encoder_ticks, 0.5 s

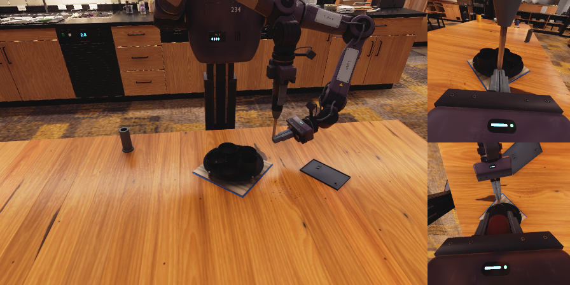R joints 127 -16 -117 83 -55 39 -83, 413 147 1024, 0 0 -100, 99 12 0, 37. L joints 65 70 -119 100 10 43 -130, 411 159 860, 19 -95 -27, -98 -19 0, 1. Torso joints 740. Base. Camera 1251 -133 1420, -83 6 -55, 8 100 -1
3498,1861,718,2996,1424,2497,1103,37,2793,2847,699,3186,2166,2532,563,1,740,0,0,2048

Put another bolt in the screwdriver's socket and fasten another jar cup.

3500,1862,718,2994,1422,2502,1100,27,2794,2848,699,3186,2165,2533,563,15,740,0,0,2048
